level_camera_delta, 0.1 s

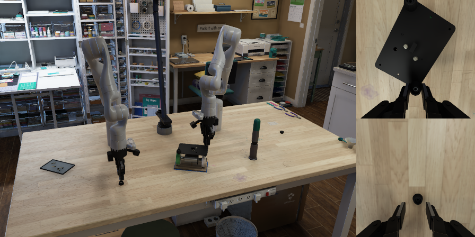R -264 834 1284, 0 100 0, 35 0 -94, 41. L 159 753 1486, 0 100 -1, -37 0 93, 23. Camera 891, 0 39 92, 100 -1 0

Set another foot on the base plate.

R500500500 L500501500500500500477
